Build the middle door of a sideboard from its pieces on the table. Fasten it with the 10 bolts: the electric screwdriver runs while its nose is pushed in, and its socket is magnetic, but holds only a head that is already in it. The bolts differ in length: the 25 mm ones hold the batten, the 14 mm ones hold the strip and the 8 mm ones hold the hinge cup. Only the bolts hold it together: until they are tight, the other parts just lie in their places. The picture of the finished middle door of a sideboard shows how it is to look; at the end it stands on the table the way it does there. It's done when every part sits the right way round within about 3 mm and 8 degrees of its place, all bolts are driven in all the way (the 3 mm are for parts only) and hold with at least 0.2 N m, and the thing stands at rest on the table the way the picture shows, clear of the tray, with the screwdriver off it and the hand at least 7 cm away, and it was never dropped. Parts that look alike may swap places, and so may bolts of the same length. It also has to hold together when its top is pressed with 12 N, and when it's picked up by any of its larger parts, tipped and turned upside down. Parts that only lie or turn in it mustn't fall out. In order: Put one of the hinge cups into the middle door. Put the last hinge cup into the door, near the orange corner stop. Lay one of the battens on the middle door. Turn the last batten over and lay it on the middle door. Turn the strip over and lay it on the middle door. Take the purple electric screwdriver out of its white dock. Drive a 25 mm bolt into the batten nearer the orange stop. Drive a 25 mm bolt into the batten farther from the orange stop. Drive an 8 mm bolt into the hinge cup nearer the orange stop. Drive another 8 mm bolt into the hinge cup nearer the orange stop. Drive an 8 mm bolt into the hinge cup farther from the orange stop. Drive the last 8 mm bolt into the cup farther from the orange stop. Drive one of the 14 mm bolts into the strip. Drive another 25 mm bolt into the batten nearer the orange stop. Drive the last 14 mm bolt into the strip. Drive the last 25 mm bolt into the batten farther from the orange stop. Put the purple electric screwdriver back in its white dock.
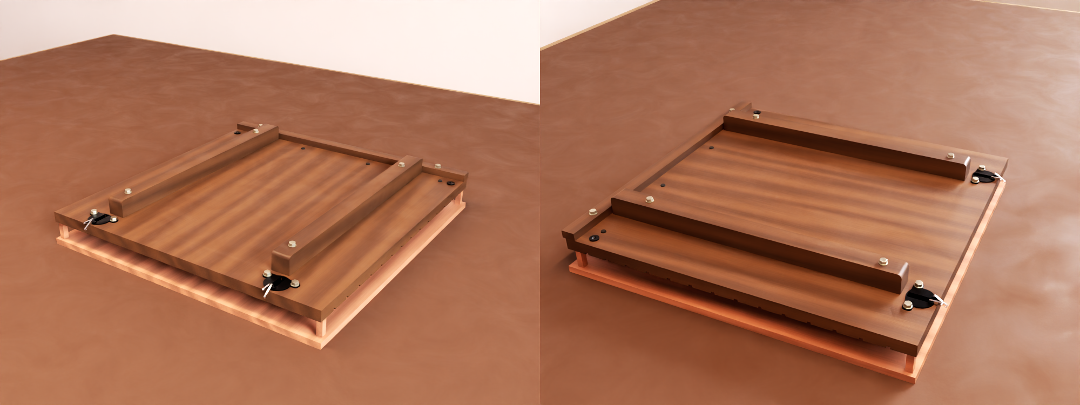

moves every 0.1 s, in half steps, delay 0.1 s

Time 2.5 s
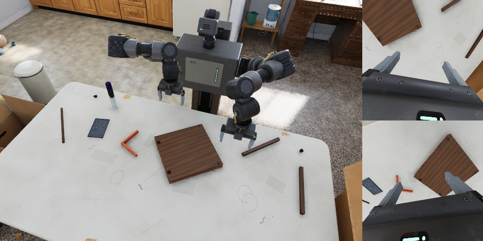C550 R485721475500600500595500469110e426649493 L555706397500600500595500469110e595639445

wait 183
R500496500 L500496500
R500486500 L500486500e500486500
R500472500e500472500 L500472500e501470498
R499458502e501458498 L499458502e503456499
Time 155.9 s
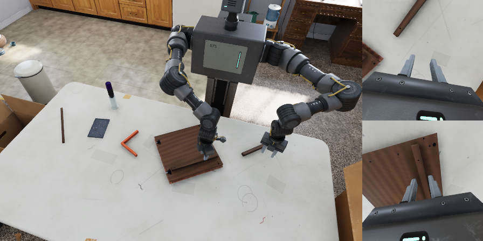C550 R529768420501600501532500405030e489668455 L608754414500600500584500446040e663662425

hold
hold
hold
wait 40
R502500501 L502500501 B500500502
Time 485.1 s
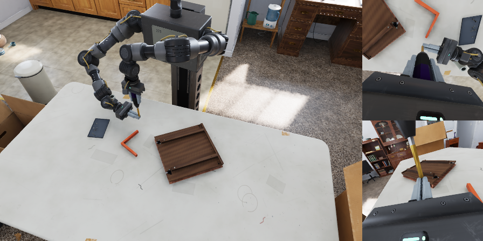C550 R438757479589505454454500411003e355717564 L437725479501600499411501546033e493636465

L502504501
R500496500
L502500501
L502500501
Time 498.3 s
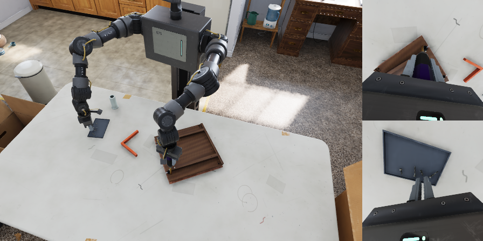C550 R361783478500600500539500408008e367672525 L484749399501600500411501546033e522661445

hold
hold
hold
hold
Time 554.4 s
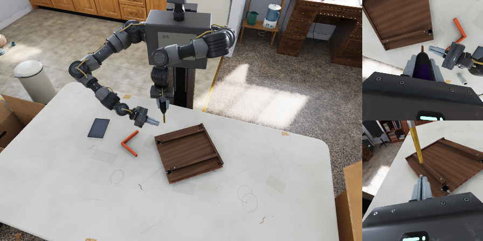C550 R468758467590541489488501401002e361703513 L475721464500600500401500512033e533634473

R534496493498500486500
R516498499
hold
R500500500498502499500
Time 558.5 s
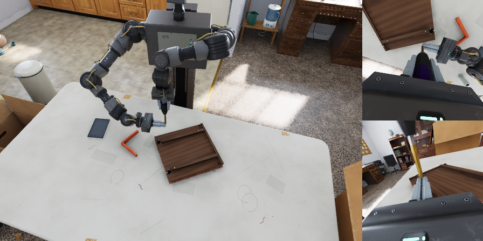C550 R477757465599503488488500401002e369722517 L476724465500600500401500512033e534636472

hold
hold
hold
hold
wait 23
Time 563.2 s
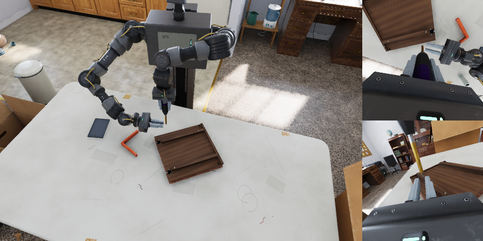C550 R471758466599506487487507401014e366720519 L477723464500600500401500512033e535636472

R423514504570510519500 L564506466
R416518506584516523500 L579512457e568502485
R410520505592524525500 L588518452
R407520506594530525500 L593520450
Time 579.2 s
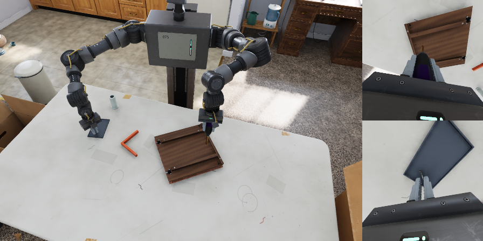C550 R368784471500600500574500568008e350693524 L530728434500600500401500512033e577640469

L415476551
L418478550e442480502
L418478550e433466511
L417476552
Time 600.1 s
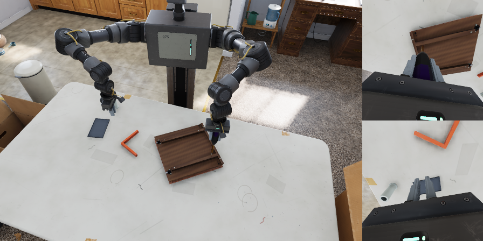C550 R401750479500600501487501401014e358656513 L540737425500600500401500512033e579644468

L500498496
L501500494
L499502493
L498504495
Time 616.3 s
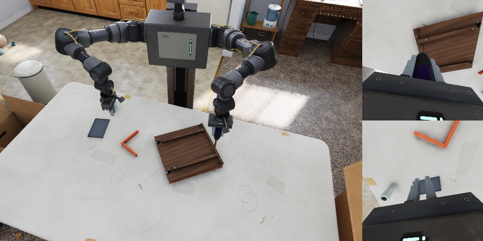C550 R401750480500600501487501401014e358655513 L544732430500600500401500512033e586645469

L554480575
L556482580
L555482582e573482547
L552484574e561472550
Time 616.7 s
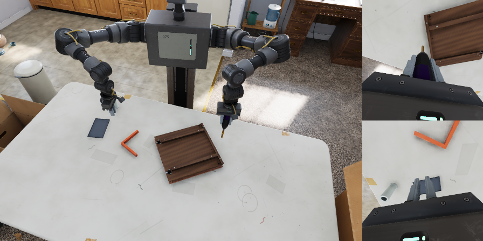C550 R401750479500600501487501401014e358656513 L556728446500600500401500512033e602642477

L545486565
L533490548
L521492532
L510496516
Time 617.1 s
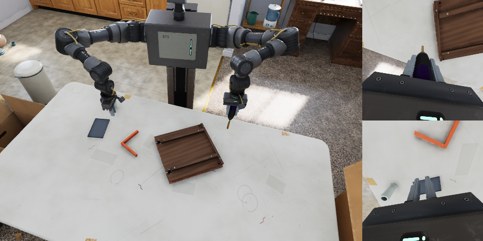C550 R401750480500600500487501401014e358656513 L564726458500600500401500512033e614638487

L504496506
hold
L499498502
hold
B500500499
R497500503 L496498498 B500500495
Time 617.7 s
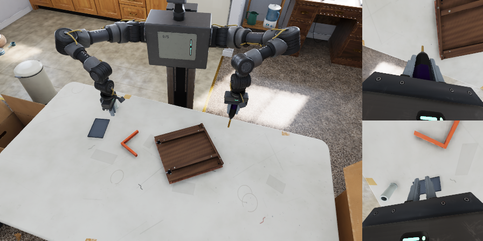C550 R401750480500600500487501401014e358656513 L565726459500600500401500512033e616638488

R491500509500502500500 L487498494500502500500 B500500486
R480500519500506500500 L476496489500506500500 B500500476
R470500528500508500500 L465496486498508499500e467488481 B500500466
R468502532500508500500 L458496485498508499500 B500500458
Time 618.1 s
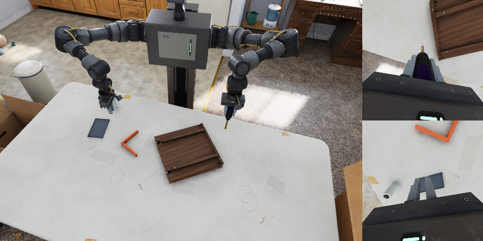C550 R396750485500600501482501402014e354656521 L558726456500600500402500518033e610638482

R472500533498508499500 L458496485500508500500 B500500450
R477500531498508499500 L463498490500508500500 B500500444
R482500529500508500500 L468498492500508500500 B500500437
R485500528500506500500 L470496493500506500500 B500500431
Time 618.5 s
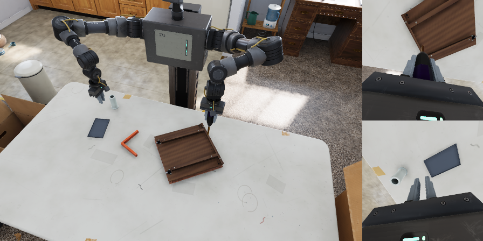C550 R378750508500600500462500407014e342657551 L531726446500600500407500537033e586636463

R487500529500506500500 L471496496500506500500 B500500426
R488500525500506500500 L473496501498506499500 B500500422
R493500521 L479496503 B500500420
R497498516500504500500 L484496501500502500500 B500500419
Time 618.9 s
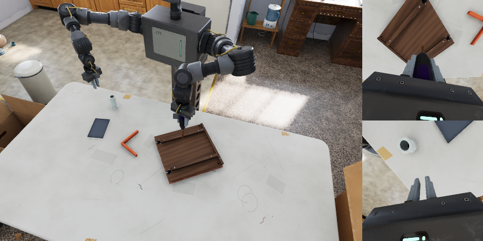C550 R363750541500600500439500421014e339658592 L495726442501600500421500561033e552636446

R499498511 L491498500 B500500418
R501498507 L497498501499502502500 B500500418
R501500503 B500500421
R501500498 L504496502500500500500 B500500423
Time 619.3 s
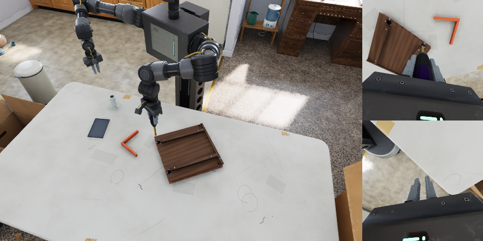C550 R357750578500600500420500439014e346658633 L458726447500600500439500579033e515636437

R502500492500498500500 L510496498 B500500427
R500500487500496500500 L516498494500496500500 B500500433
R498498479500496500500 L520498489 B500500439
R496498474500496500500 L524498487500494500500 B500500446
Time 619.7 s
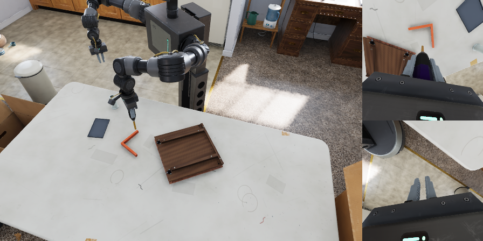C550 R360750607501600500410500457014e361658663 L431726458500600500457501590033e485636436

R496498470500494500500 L526498486500494500500 B500500453
R493500468500492500500 L529498485500494500500e529498489 B500500461
R492500465500492500500 L531498481500494500500 B500500471
R491498463500492500500 L532498477500492500500 B500500480
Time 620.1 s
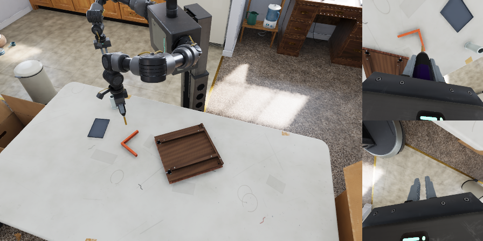C550 R363750621501600500406501467014e371657676 L419726466500600499466501594033e469636436

R491498458502492501500 L536498475500490500500 B500500489
R491498458502492501500e481488456 L536498475500490500500
R491498463500492500500 L533498480500492500500
R492498474 L524498487
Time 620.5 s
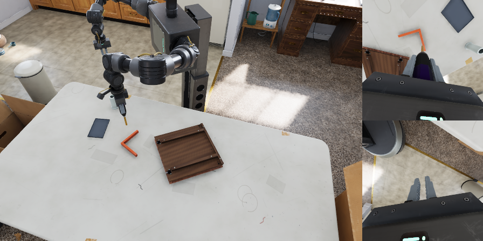C550 R363750618501600500406501465014e371656672 L421726464500600499464501593033e471637434

R497500488500498500500 L514496493501498498500
R499502497
hold
hold
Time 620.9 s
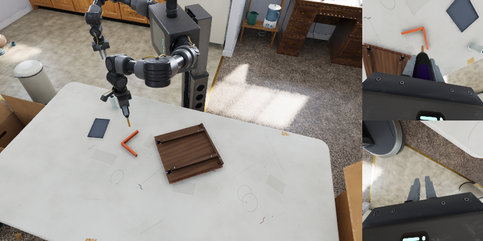C550 R361750614501600501407501463014e369656668 L425726462501600500462500592033e474638432

hold
hold
hold
hold
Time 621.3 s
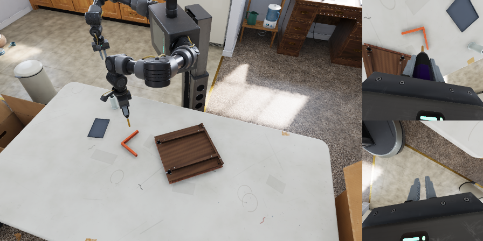C550 R361750614501600500407501462014e369656668 L425726462501600500462500592033e474638432

hold
L497498507
L492498518
L483498536
L475496555
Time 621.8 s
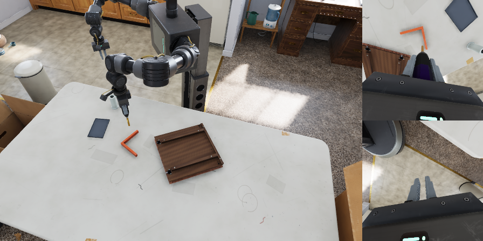C550 R362750614501600501407501462014e369656668 L424726464501600500462500592033e473638433

L468498571
L463498580
L457498588e427486554
L456498592
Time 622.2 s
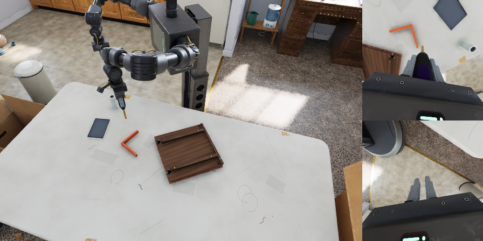C550 R361750614501600500407501463014e369656668 L417726479501600500462501592033e461636439

L456496596
L458496597
L458498593e434492571
L461498585
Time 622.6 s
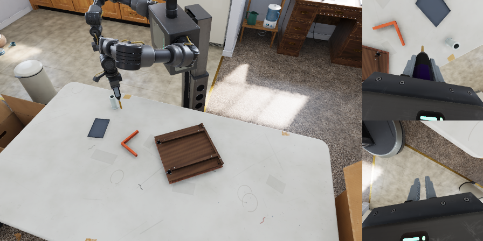C550 R361750614501600500407501462014e369656668 L407726499501600499462501592033e445635453

L462496584
L464498584
L461498585
L458498586
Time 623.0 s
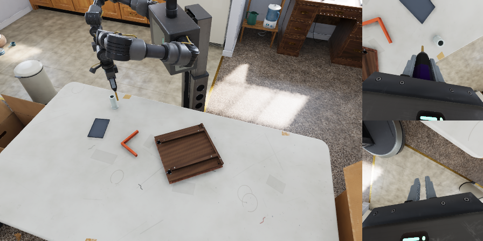C550 R361750614501600500407501462014e369656668 L399726516501600500462501592033e433634468

L462502577e464502574
L472506562
L484508539
L493506519
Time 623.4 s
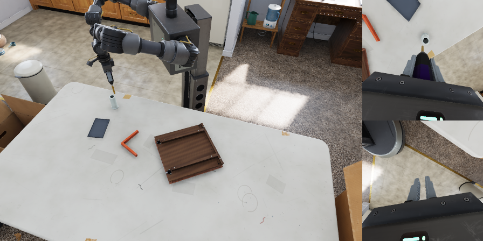C550 R361750614501600500407501463014e369656668 L391727531501600499462501592033e425635483

L498504505
hold
hold
hold
hold
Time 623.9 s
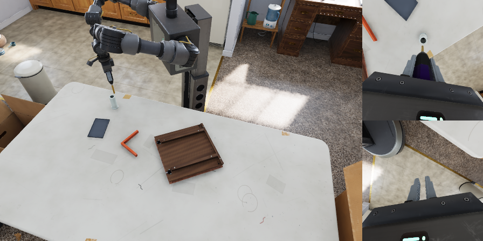C550 R361750614501600500407501462014e369656668 L391729533501600500462500592033e423637485

hold
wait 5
L498498499
L493502497499500502500
L487510494
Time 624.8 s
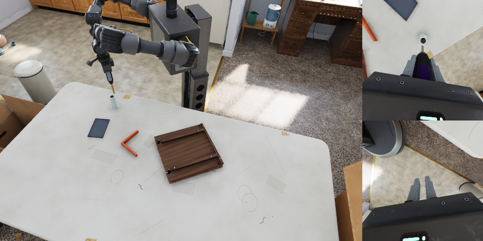C550 R361750614501600500407501462014e369656668 L390729532500600500462500592033e423637485

L482520492
L482532492
L489544495
L496548498499500502500
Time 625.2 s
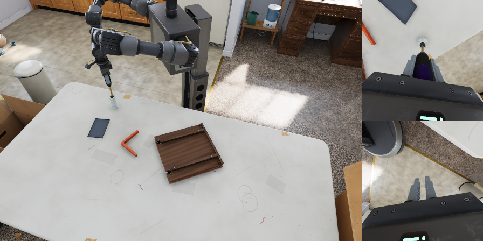C550 R361750614501600500407501462014e369656668 L387734531500600499462501592033e422640486

L500552500
L502552501
L502552501
L502544501
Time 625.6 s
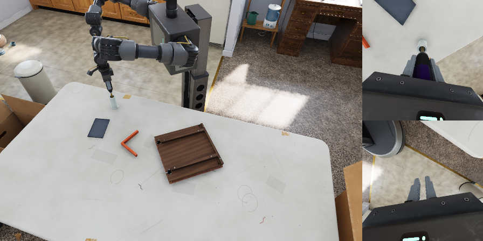C550 R361750614501600500407501462014e369656668 L387746531499600499462501592033e419648486

L500532500
L500518500e496510505
hold
L502500501
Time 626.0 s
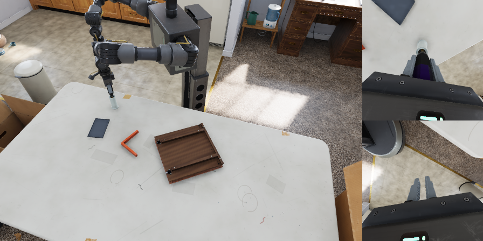C550 R361750614501600500407501462014e369656668 L386752531499600499462501592033e417653487

hold
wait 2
L500498500
L501500498
L503504499
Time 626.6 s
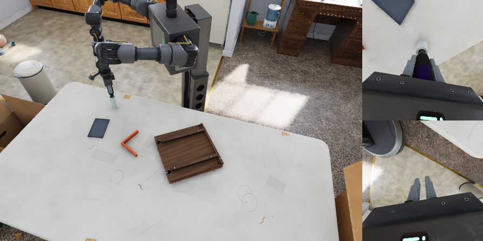C550 R361750614501600500407501462014e369656668 L386752531499600499462501592033e417654487

L503506499
L500508500
L500508500
L502510501
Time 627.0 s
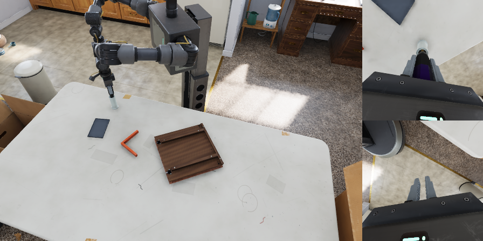C550 R361750614501600500407501462014e369656668 L387754531499600499462501592033e417655487

L502510501
L502510501
L502510501
L502494501
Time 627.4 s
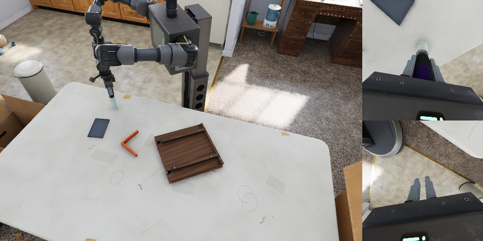C550 R361750614501600500407501462014e369656668 L386756530499600498462501592033e416656487

hold
hold
L502498501
hold
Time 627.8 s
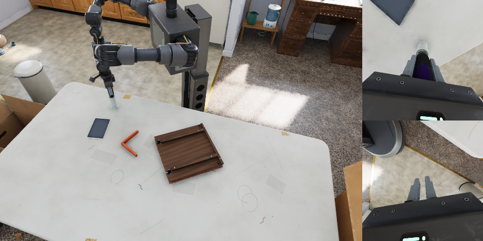C550 R361750614501600500407501462014e369656668 L386756531499600499462501592033e416656487

hold
L502500501500500500523
hold
hold
hold
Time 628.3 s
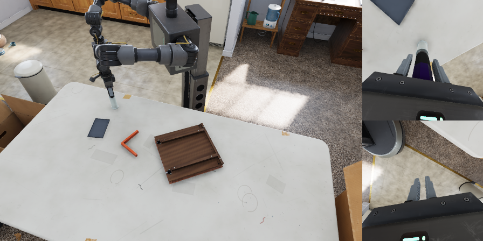C550 R361750614501600500407501462014e369656668 L387756531499600499462501592056e416656487

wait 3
L502500501
L502498501
L500494500
L500486500
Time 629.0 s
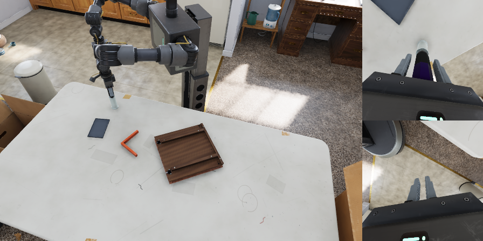C550 R361750614501600500407501462014e369656668 L387756531499600499462501592056e416656487

L500470500
L500454500
L500436500
L501430498
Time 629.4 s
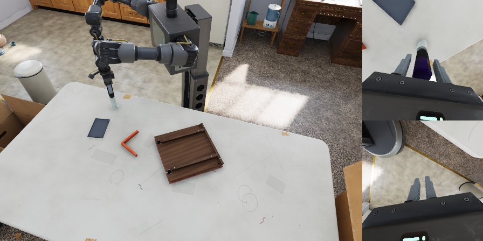C550 R361750614501600500407501462014e369656668 L387749531499600499462501592056e417652486

L502430501
L502440501
L500454500
L500470500
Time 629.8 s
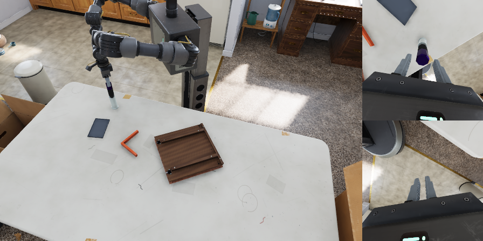C550 R361750614501600500407501462014e369656668 L387735531499600499462501592056e421643485

L500486500
L500496500
hold
hold
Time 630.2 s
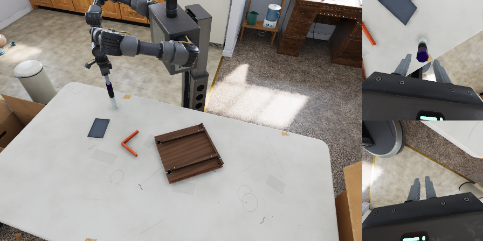C550 R361750614501600500407501462014e369656668 L387732531499600499462501592056e422640486

hold
hold
hold
hold
